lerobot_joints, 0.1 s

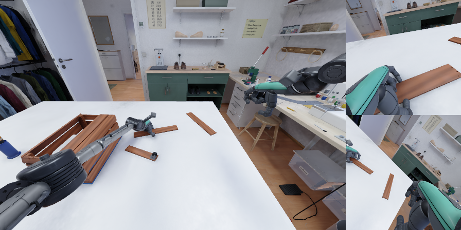R joints 75 74 -43 110 77 -68 18, 555 -307 1053, 16 5 -99, 95 25 17, 32, tips 16 15 108, 15 79 109, 6 44 74, -10 40 66, -21 39 60. L joints 74 16 -69 38 59 -34 48, 760 126 758, 12 -42 -90, -96 -27 0, 28, tips 16 -17 107, 17 -76 108, 7 -45 63, -10 -43 56, -22 -42 51. Torso joints 206. Base. Head 0 23. Camera 170 0 1274, 84 0 -54, 0 -100 0
{"right_j1.pos": 74.7, "right_j2.pos": 74.1, "right_j3.pos": -43.3, "right_j4.pos": 109.8, "right_j5.pos": 76.9, "right_j6.pos": -68.3, "right_j7.pos": 18.1, "right_grip.pos": 33, "right_thumb_x.pos": 15.6, "right_thumb_y.pos": 14.8, "right_thumb_z.pos": 108.2, "right_index_x.pos": 15.5, "right_index_y.pos": 79.1, "right_index_z.pos": 109.4, "right_middle_x.pos": 6.0, "right_middle_y.pos": 43.8, "right_middle_z.pos": 74.2, "right_ring_x.pos": -10.0, "right_ring_y.pos": 40.4, "right_ring_z.pos": 65.8, "right_little_x.pos": -20.7, "right_little_y.pos": 38.7, "right_little_z.pos": 59.8, "left_j1.pos": 74.2, "left_j2.pos": 16.3, "left_j3.pos": -69.4, "left_j4.pos": 37.9, "left_j5.pos": 58.6, "left_j6.pos": -34.4, "left_j7.pos": 47.8, "left_grip.pos": 29, "left_thumb_x.pos": 16.4, "left_thumb_y.pos": -17.4, "left_thumb_z.pos": 107.1, "left_index_x.pos": 16.6, "left_index_y.pos": -76.3, "left_index_z.pos": 107.7, "left_middle_x.pos": 6.6, "left_middle_y.pos": -44.9, "left_middle_z.pos": 63.2, "left_ring_x.pos": -9.8, "left_ring_y.pos": -43.0, "left_ring_z.pos": 56.2, "left_little_x.pos": -21.8, "left_little_y.pos": -41.7, "left_little_z.pos": 51.0, "t1.pos": 205.6, "forward.pos": 0.0, "left.pos": 0.0, "turn_left.pos": 0.0, "pan.pos": 0.0, "tilt.pos": 22.9}

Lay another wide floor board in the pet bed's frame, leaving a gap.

{"right_j1.pos": 74.7, "right_j2.pos": 74.2, "right_j3.pos": -43.2, "right_j4.pos": 109.8, "right_j5.pos": 76.9, "right_j6.pos": -68.3, "right_j7.pos": 18.2, "right_grip.pos": 33, "right_thumb_x.pos": 15.5, "right_thumb_y.pos": 14.8, "right_thumb_z.pos": 108.2, "right_index_x.pos": 15.3, "right_index_y.pos": 79.0, "right_index_z.pos": 109.4, "right_middle_x.pos": 6.0, "right_middle_y.pos": 43.9, "right_middle_z.pos": 73.7, "right_ring_x.pos": -10.1, "right_ring_y.pos": 40.6, "right_ring_z.pos": 65.0, "right_little_x.pos": -20.6, "right_little_y.pos": 38.7, "right_little_z.pos": 59.8, "left_j1.pos": 74.8, "left_j2.pos": 17.7, "left_j3.pos": -69.3, "left_j4.pos": 40.8, "left_j5.pos": 57.7, "left_j6.pos": -36.0, "left_j7.pos": 49.4, "left_grip.pos": 14, "left_thumb_x.pos": 16.5, "left_thumb_y.pos": -23.5, "left_thumb_z.pos": 105.9, "left_index_x.pos": 17.3, "left_index_y.pos": -70.5, "left_index_z.pos": 106.4, "left_middle_x.pos": 6.6, "left_middle_y.pos": -45.0, "left_middle_z.pos": 63.6, "left_ring_x.pos": -10.1, "left_ring_y.pos": -42.4, "left_ring_z.pos": 56.6, "left_little_x.pos": -21.2, "left_little_y.pos": -41.9, "left_little_z.pos": 51.5, "t1.pos": 205.7, "forward.pos": 0.0, "left.pos": -0.2, "turn_left.pos": 0.0, "pan.pos": 0.0, "tilt.pos": 22.9}
